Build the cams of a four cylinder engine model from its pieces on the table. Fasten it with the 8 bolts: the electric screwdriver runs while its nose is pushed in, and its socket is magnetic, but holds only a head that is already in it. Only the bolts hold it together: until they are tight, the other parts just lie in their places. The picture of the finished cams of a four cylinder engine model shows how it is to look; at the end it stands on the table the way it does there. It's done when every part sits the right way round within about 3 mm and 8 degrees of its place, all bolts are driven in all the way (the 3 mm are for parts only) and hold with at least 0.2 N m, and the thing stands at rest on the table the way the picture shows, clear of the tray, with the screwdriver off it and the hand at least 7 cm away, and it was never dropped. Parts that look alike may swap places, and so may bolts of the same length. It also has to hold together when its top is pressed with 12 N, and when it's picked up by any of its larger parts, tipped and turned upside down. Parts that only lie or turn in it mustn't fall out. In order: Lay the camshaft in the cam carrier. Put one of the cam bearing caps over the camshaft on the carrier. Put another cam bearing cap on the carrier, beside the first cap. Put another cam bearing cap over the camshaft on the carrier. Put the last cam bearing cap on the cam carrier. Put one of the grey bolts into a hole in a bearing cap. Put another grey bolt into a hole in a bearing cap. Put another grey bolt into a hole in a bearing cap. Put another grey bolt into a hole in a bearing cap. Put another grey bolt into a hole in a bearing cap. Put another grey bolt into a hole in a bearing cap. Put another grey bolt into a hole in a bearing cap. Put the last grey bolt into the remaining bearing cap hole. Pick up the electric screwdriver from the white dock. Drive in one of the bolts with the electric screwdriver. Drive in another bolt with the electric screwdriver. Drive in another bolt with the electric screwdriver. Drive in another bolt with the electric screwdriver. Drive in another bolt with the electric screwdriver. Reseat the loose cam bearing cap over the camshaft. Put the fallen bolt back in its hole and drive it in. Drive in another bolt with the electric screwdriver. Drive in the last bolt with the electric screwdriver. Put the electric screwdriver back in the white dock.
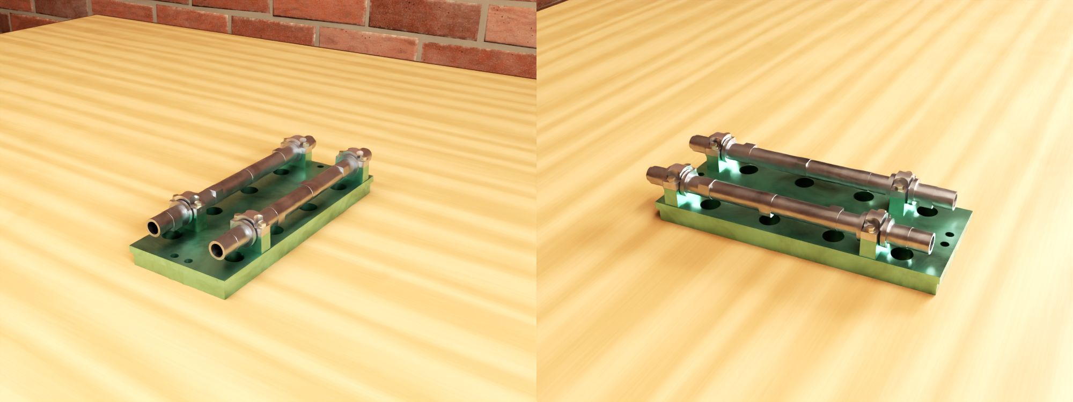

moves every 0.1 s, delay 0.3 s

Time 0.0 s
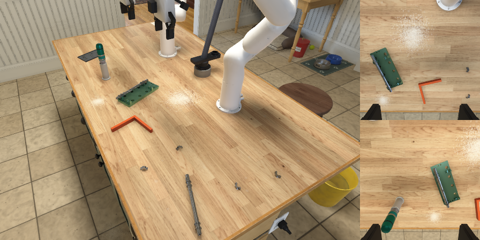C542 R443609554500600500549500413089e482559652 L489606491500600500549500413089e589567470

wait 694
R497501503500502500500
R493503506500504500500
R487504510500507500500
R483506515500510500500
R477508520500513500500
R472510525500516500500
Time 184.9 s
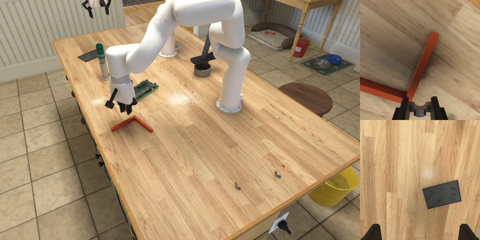C542 R385635632500600500417500444089e488561658 L443683470500600501411500545027e533568479

L484496544500507500500
L485499539500506500500
L488503532500505500500
L491507523500504500500
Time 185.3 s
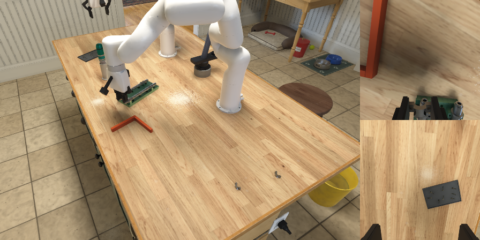C542 R385635632500600500417500444089e488561658 L435681490501600501416500555027e528570481

L494509515501503500500
L497509509
L498508504500501501500
L500506502
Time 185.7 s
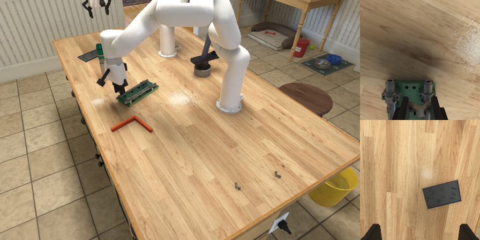C542 R385635632500600500417500444089e488561658 L430682504501600500421501561027e522573484

hold
hold
L500500499
hold
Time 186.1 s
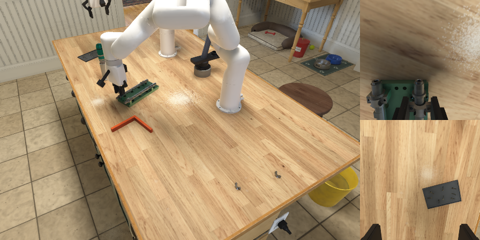C542 R385635632500600500417500444089e488561658 L429685507500600501422500563027e520575484

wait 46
L500501500
L500502499
L500503499
L500503499
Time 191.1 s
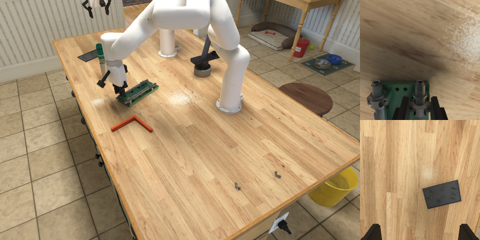C542 R385635632500600500417500444089e488561658 L429686507500600501422500563027e520575484

L500503500
L500503500
L500503500
L500503500
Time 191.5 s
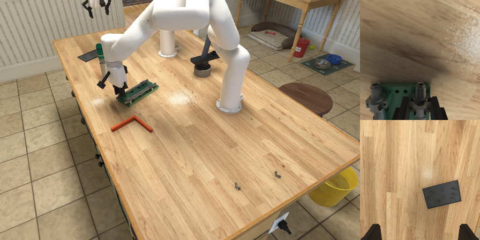C542 R385635632500600500417500444089e488561658 L429687506500600501422500563027e520575484

L500503500
L500503500
hold
hold
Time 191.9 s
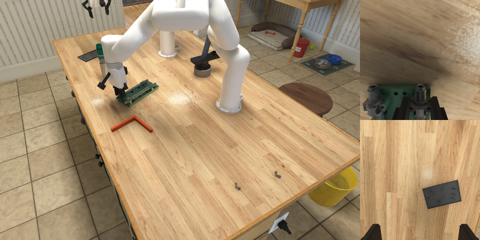C542 R385635632500600500417500444089e488561658 L429688506500600501422500563027e519576484

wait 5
L500501500500500500514
L500501500500500500507
hold
hold
hold
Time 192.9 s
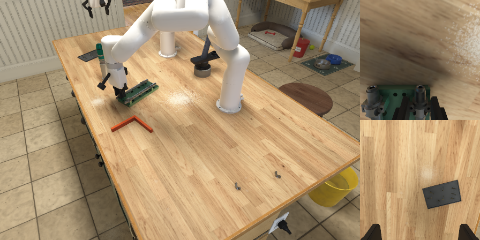C542 R385635632500600500417500444089e488561658 L429689506500600501422500563027e519576484

hold
hold
hold
hold
hold
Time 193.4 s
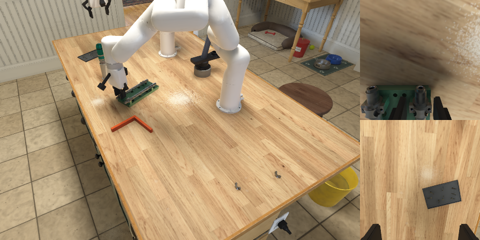C542 R385635632500600500417500444089e488561658 L429689506500600501422500563035e519576484

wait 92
L500498500
L500495499
L501491498500499500500
L503489496499497499500
L506487493499495498500
L511488487498492498500
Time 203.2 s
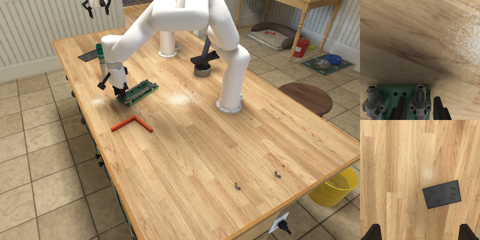C542 R385635632500600500417500444089e488561658 L429688506500600501422500563035e519576484

L515489480497489497500
L519493478496487496500
L521493474495484496500
L523494473495483496500
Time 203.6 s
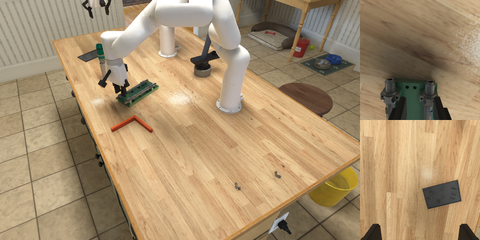C542 R385635632500600500417500444089e488561658 L432682503502600499417502556035e523572485

L523495471495483495500
L524495471494483495500
L524495471494483495500
L523496472495482495504
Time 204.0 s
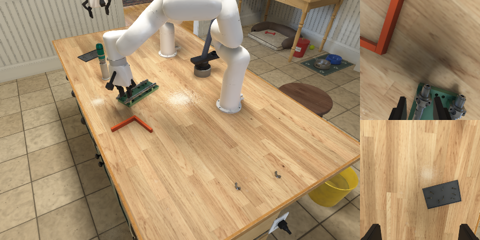C542 R385635632500600500417500444089e488561658 L441679492508599493407510536035e529569486

L524497471495482495500
L525497471494483495500
L523497471494484495497
L524497471494483495500
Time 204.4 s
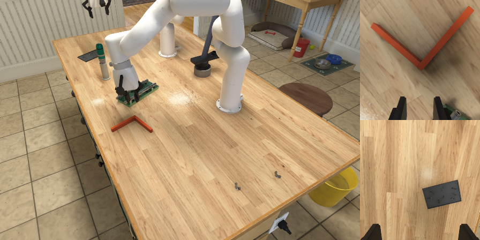C542 R385635632500600500417500444089e488561658 L451677479518598489402519509035e534566486

L525498471494483495500
L523497472494483495508
L525499471495483495500
L524499471494483495500
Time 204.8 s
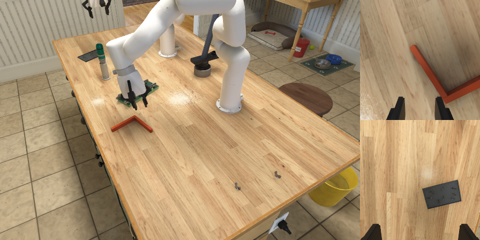C542 R385635632500600500417500444089e488561658 L462676466528595486405525481039e537565486

L524499472494483494500
L524499472494483494500
L524499470494484494500
L523500472495484494500
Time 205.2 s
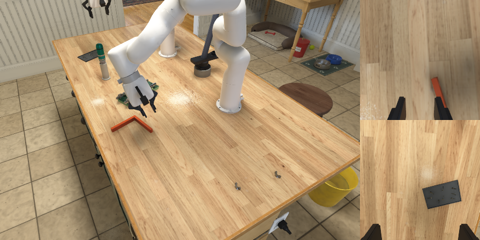C542 R385635632500600500417500444089e488561658 L472675453538591487415529455037e538565484

L524499470494483494500e497504487
L525500470494483494500
L523500473494484494500
L523500471494484493504
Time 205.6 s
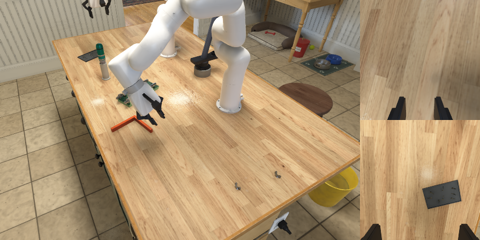C542 R385635632500600500417500444089e488561658 L482675440549587490432531433037e537566481

L525500470494484493500
L525501471494484493500
L524500471494484493500
L525502471495484492497
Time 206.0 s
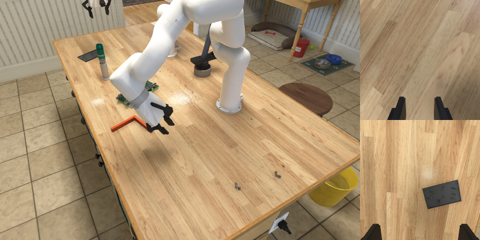C542 R385635632500600500417500444089e488561658 L493675427558581496455529416037e535568475

L526501469494484492500
L525502471495484492500
L525502470494484492500
L526503470494485492500
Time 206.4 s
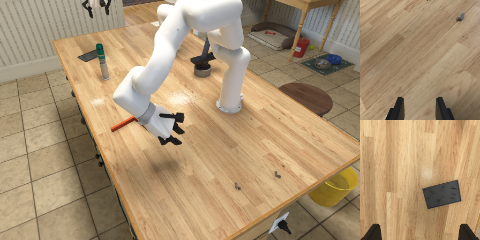C542 R385635632500600500417500444089e488561658 L504675414567574505480524405041e531572469

L524504471495485492500
L525504471495485491500
L526505471495485490500
L524506472496486491500e496529474
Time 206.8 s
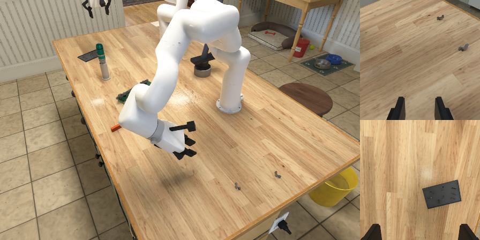C542 R385635632500600500417500444089e488561658 L514676402572568515504517402038e527579461

L524509476496488492500
L521512482497491493500
L514512489498494495500
L512510494498496497500
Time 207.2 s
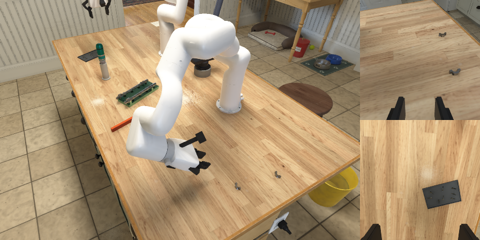C542 R385635632500600500417500444089e488561658 L525678388576558528530507405038e524591450

L508508497
L503506501
L501503501
L500500500500500500500
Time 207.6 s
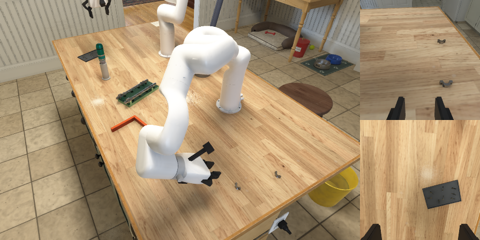C542 R385635632500600500417500444089e488561658 L533683382577554535541500409038e523599444

hold
hold
hold
hold
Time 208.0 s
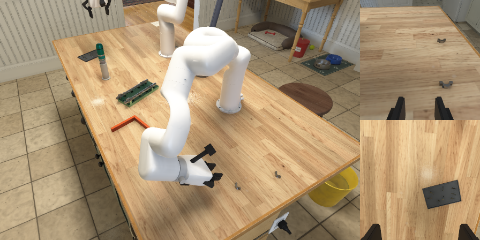C542 R385635632500600500417500444089e488561658 L534685382577554534541500409038e523599444

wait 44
L501501499
L503502498
L507503496
L511504493
L515506491
L519508489
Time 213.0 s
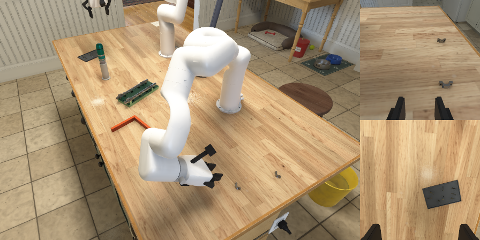C542 R385635632500600500417500444089e488561658 L534685382577553535541500409038e524600444

L520508488
L519508490
L517508493
L517508496
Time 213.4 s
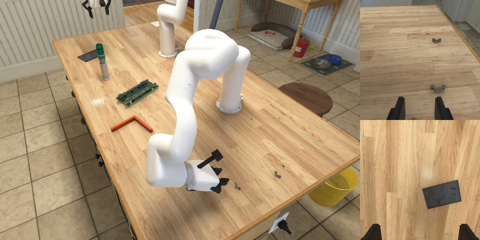C542 R385635632500600500417500444089e488561658 L541688378577553535541500409038e525601442

L515509499
L512507502
L510506504
L507504503
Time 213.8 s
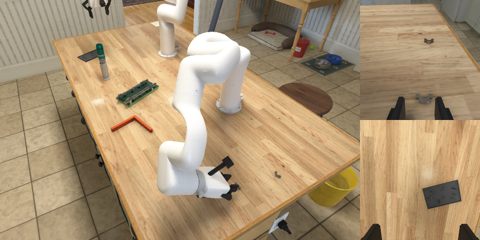C542 R385635632500600500417500444089e488561658 L548691375577553535541500409038e527603439

L505504502
L503502501
hold
L501500500
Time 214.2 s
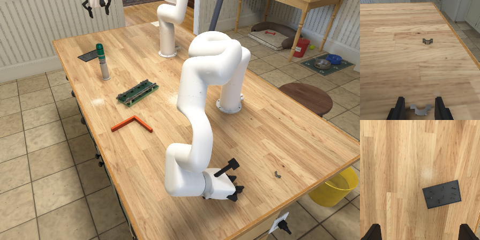C542 R385635632500600500417500444089e488561658 L553694376577553535541500409038e528602439

L500501500500500500462
hold
hold
hold
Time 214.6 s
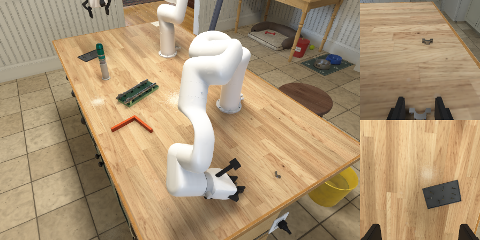C542 R385635632500600500417500444089e488561658 L554695376577554535541500409038e528601439

hold
hold
hold
hold
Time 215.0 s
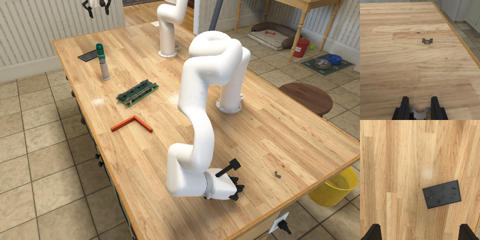C542 R385635632500600500417500444089e488561658 L554695376577554535541500409028e528602439

hold
hold
hold
hold
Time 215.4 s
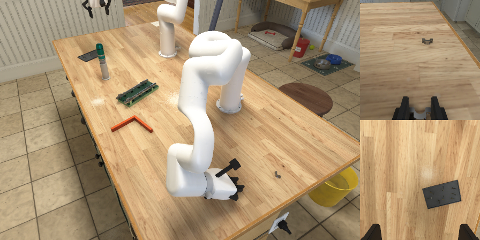C542 R385635632500600500417500444089e488561658 L554695376577553535541500409027e528602439

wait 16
L500500501
L500498501
L500495500
L498492501500501501500
L494491504501502502500
L487490507502505504500e503484508
L482491511502507506500
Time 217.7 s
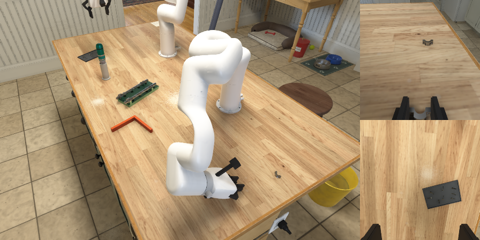C542 R385635632500600500417500444089e488561658 L554693376577554535541500409027e528601440

L477493515503509508500
L471496520504512509500
L466497523504513510500
L466497524505513511500
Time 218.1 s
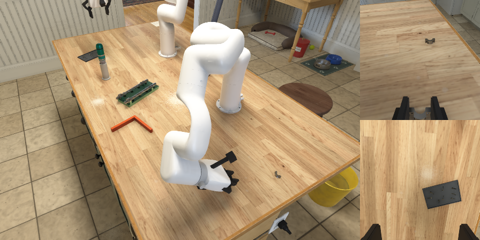C542 R385635632500600500417500444089e488561658 L549690379576557531535504406027e529594443

L468498525506514511500
L467498526505515511500
L468499528506514510500
L470499528506514510500
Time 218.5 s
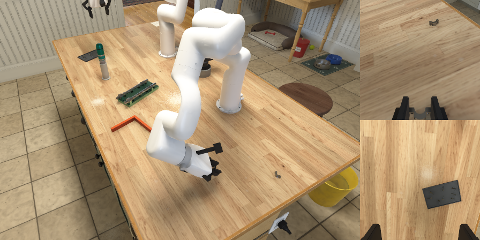C542 R385635632500600500417500444089e488561658 L534688390571568520512516402027e530584452

L470498529507514510500
L469497530507514510500
L471498531507514509500
L472498531507515509500
